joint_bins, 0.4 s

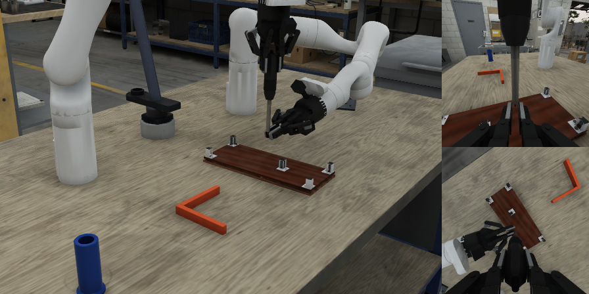R joints 48 24 -1 83 1 73 -81, 372 23 270, 0 -1 -100, -52 -85 1, 28. L joints -44 99 -74 113 27 33 86, 378 46 89, -25 -93 -28, -97 26 0, 10. Camera 1074 -1027 571, -58 72 -38, 77 63 1

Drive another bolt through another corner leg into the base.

128 128 128 128 128 128 128 0 123 126 127 126 126 136 128 30
